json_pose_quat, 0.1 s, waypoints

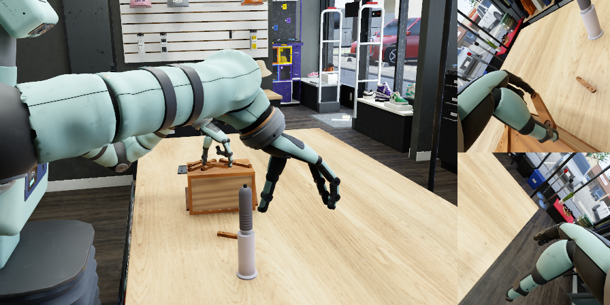R 544 -329 296, 0 0 -100, 100 0 0, 81, tips 13 -10 103, 18 89 104, 3 89 105. L 520 289 178, -1 0 -100, -83 56 0, 46, tips 13 3 104, 13 -75 105, 5 -37 58. Base. Camera 348 -906 543, 16 95 -27, 98 -18 -3
{"right": {"position": [0.544, -0.329, 0.296], "rotation": [0.001, 0.707, 0.707, -0.002], "gripper": 0.081, "thumb": [0.013, -0.010, 0.103], "index": [0.018, 0.089, 0.104], "middle": [0.003, 0.089, 0.105]}, "left": {"position": [0.520, 0.289, 0.178], "rotation": [0.003, 0.471, -0.882, 0.000], "gripper": 0.046, "thumb": [0.013, 0.003, 0.104], "index": [0.013, -0.075, 0.105], "middle": [0.005, -0.037, 0.058]}, "base": [0.000, 0.000, 0.000]}

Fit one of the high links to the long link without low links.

{"right": {"rotation": [0.001, 0.707, 0.707, 0.000]}, "left": {"position": [0.541, 0.328, 0.181], "rotation": [-0.001, 0.418, -0.908, -0.004], "gripper": 0.032, "thumb": [0.013, -0.002, 0.106], "index": [0.013, -0.071, 0.106]}, "base": [0.000, -0.001, 0.000]}
